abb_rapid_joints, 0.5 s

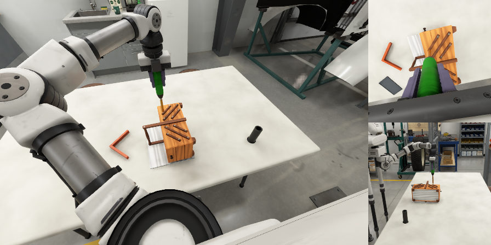R joints -42 113 83 90 67 96 -49, 762 -56 334, 0 0 -100, -2 -100 0, 32. Torso joints 641. Base. Head -16 49. Camera 245 -21 670, 63 -18 -76, -27 -96 0
MoveAbsJ [-42.3,112.9,83.4,89.7,67.1,96.1,-49.0], vmax, fine, tool0;
g_MoveTo 32.4;
Set_torso [641.4];
Set_base [0.0,0.0,0.0];
Set_head [-15.9,49.1];

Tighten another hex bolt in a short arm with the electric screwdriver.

MoveAbsJ [-42.2,112.6,83.7,89.7,67.4,95.8,-48.9], vmax, fine, tool0;
g_MoveTo 22.7;
Set_base [0.1,-0.1,0.0];
Set_head [-15.8,49.1];
